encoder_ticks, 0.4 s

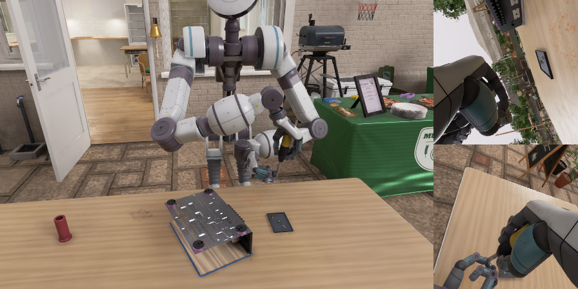R joints 59 18 -64 116 54 -91 14, 464 146 250, -11 -20 -97, 37 90 -23, 25, tips 21 34 153, 35 77 154, 9 80 154. L joints 22 33 -74 118 -67 -94 14, 458 134 128, 57 81 -16, -82 54 -16, 0, tips 25 -51 133, 28 -67 135, 9 -54 83. Torso joints 560. Base. Camera 1485 -258 782, -90 11 -42, 13 99 -1
2724,2248,1319,3365,2657,1018,2211,25,21,34,153,35,77,154,9,80,154,2295,2427,1206,3395,1286,976,2205,0,25,-51,133,28,-67,135,9,-54,83,560,0,0,2048

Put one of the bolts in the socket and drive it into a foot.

2714,2225,1300,3398,2523,940,2410,10,25,66,142,31,62,149,8,65,147,2294,2427,1206,3396,1286,975,2205,0,25,-53,132,29,-64,133,9,-54,83,560,0,0,2048
